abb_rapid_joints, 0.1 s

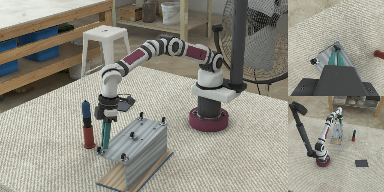R joints 5 58 45 -26 81 1, 584 -67 153, 15 -6 -99, -48 -88 -2, 6. Camera 1475 824 887, -71 -57 -41, -61 79 -3
MoveAbsJ [5.4,57.9,44.7,-25.9,81.1,1.2], vmax, fine, tool0;
g_MoveTo 6.1;

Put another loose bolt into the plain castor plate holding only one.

MoveAbsJ [5.2,58.1,45.1,-26.1,80.1,2.0], vmax, fine, tool0;
g_MoveTo 3.7;
